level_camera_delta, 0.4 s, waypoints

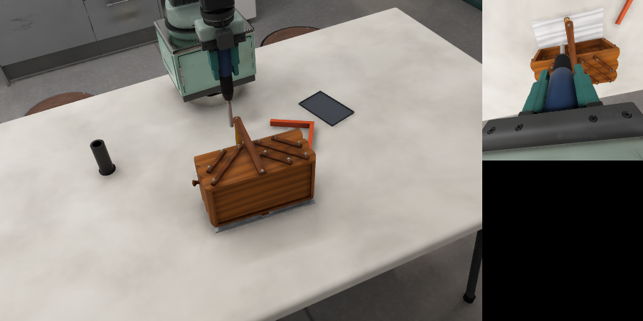R -81 577 867, 0 100 -1, 95 0 31, 34. Camera 920, -5 70 71, 100 8 0

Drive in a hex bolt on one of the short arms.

R482498428501500500466
